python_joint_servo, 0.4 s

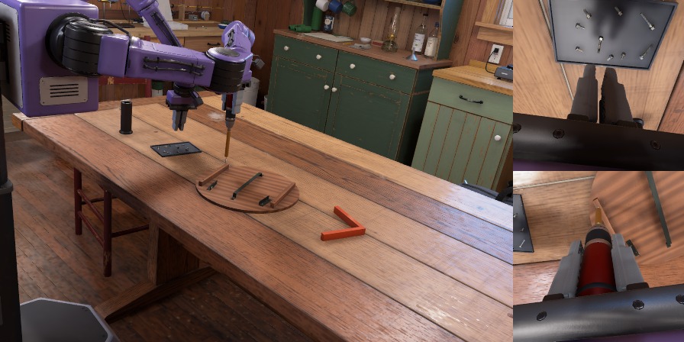R joints 83 29 100 81 -58 -118 -98, 567 -118 211, 0 0 -100, 15 -99 0, 31. L joints 120 -15 11 83 -6 -47 125, 535 119 80, 1 17 -99, -98 17 2, 10. Torso joints 765. Base. Camera -373 -1288 639, 62 68 -38, 76 -63 12
right.servo_j([1.443, 0.503, 1.745, 1.422, -1.009, -2.054, -1.705])
right.gripper.move(0.031)
left.servo_j([2.103, -0.266, 0.198, 1.443, -0.097, -0.827, 2.182])
left.gripper.move(0.010)
torso.move(0.765)
base.move(0.000, 0.000, 0.000)

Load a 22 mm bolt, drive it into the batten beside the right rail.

right.servo_j([1.445, 0.505, 1.746, 1.425, -1.006, -2.057, -1.703])
right.gripper.move(0.000)
left.servo_j([1.955, -0.242, 0.223, 1.376, -0.334, -0.777, 2.348])
